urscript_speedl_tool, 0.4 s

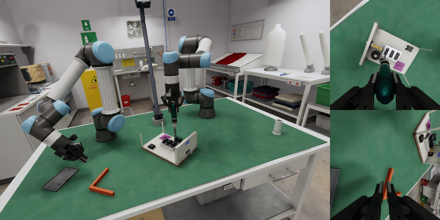R -464 499 649, 61 79 5, 79 -62 3, 8. L 21 332 808, 0 100 -1, -96 0 28, 30. Camera 1360, -3 38 92, 100 8 0

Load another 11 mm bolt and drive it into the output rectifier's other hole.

speedl(in_tool([-0.031, -0.051, -0.027, 0.24, 0.00, -0.66]), a=5) # right
rq_move(228) # right
speedl(in_tool([0.000, 0.000, 0.034, 0.00, 0.00, 0.00]), a=5) # left
rq_move(196) # left
